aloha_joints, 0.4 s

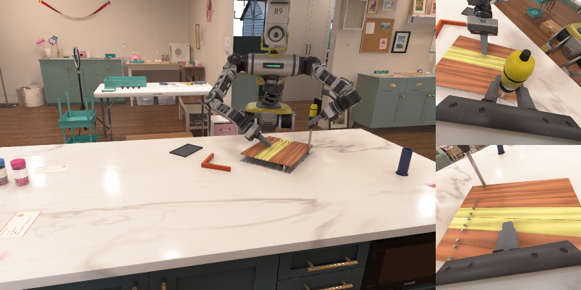R joints 45 22 -49 68 -88 57 -63, 545 -19 54, 16 80 -58, 98 -19 0, 0. L joints 67 30 -53 48 -71 104 84, 518 173 169, -33 -70 -64, -90 43 -1, 31. Torso joints 386. Base. Camera 1980 -114 559, -94 -10 -34, -11 99 2
[1.176, 0.516, -0.918, 0.844, -1.244, 1.819, 1.468, 0.29, 0.786, 0.387, -0.864, 1.189, -1.544, 0.994, -1.095, 0.00, 0.386, 0.000, 0.000, 0.000]

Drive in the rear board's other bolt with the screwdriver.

[1.203, 0.519, -0.914, 0.852, -1.234, 1.839, 1.498, 0.20, 0.787, 0.386, -0.866, 1.183, -1.547, 0.996, -1.096, 0.00, 0.386, 0.000, 0.000, 0.000]
